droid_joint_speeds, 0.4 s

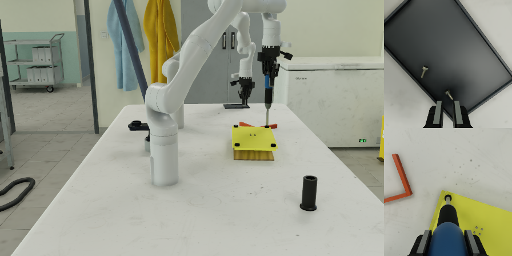R joints 46 46 -1 46 1 89 -33, 480 118 1025, 0 0 -100, 24 -97 0, 37. L joints -24 55 40 81 -39 58 -71, 454 732 802, 0 0 -100, 59 81 0, 11. Camera 166 -1569 1303, -1 96 -28, 100 1 -1

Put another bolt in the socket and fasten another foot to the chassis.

[0.00, -0.03, 0.00, 0.06, 0.00, -0.04, -0.01, 1.00, 0.00, 0.00, 0.00, 0.00, 0.00, 0.00, 0.00, 0.87]
